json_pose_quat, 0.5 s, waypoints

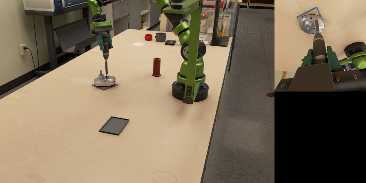R 427 1 192, -35 27 -90, -61 -79 1, 36. Camera -180 1260 576, 30 -86 -41, -94 -33 0
{"arm": {"position": [0.427, 0.001, 0.192], "rotation": [0.070, -0.922, 0.315, 0.216], "gripper": 0.036}}

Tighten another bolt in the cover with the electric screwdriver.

{"arm": {"position": [0.427, 0.001, 0.188], "rotation": [0.071, -0.923, 0.310, 0.218], "gripper": 0.028}}
